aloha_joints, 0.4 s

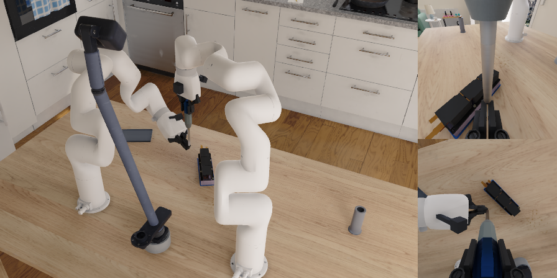R joints 28 16 28 84 -8 81 70, 413 96 314, 0 0 -100, -25 -97 0, 29. L joints -6 19 8 129 60 75 -147, 423 120 115, -31 -84 -44, -94 34 0, 2. Camera -847 -647 1240, 71 37 -60, 46 -89 0
[-0.099, 0.328, 0.143, 2.253, 1.040, 1.313, -2.574, 0.02, 0.481, 0.284, 0.481, 1.469, -0.131, 1.416, 1.218, 0.32]

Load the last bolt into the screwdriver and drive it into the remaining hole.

[-0.098, 0.326, 0.143, 2.253, 1.039, 1.312, -2.572, 0.00, 0.457, 0.292, 0.515, 1.461, -0.142, 1.426, 0.919, 0.00]
